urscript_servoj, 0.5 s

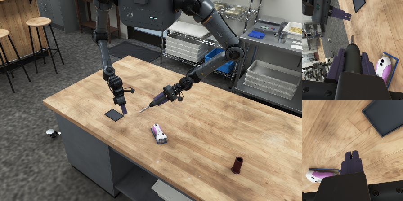R joints -22 24 -37 95 -21 -47 111, 175 -89 84, 7 29 -96, -76 -61 -23, 2. L joints -17 50 -81 99 31 10 -82, 96 104 174, 50 -69 -52, -24 47 -85, 32. Torso joints 694. Base. Camera 1247 514 1077, -75 -29 -59, -38 93 2
servoj([-0.3770, 0.4119, -0.6438, 1.6533, -0.3582, -0.8226, 1.9314]) # right
rq_move(251) # right
servoj([-0.3031, 0.8714, -1.4097, 1.7306, 0.5464, 0.1755, -1.4232]) # left
rq_move(169) # left
set_torso([0.694])
set_base([0.000, 0.000, 0.0000])

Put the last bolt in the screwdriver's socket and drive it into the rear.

servoj([-0.3801, 0.2955, -0.5902, 1.6022, -0.4076, -0.7405, 2.0581]) # right
rq_move(255) # right
servoj([-0.3036, 0.8718, -1.4100, 1.7305, 0.5472, 0.1785, -1.4230]) # left
rq_move(198) # left
set_base([0.000, 0.000, 0.0003])
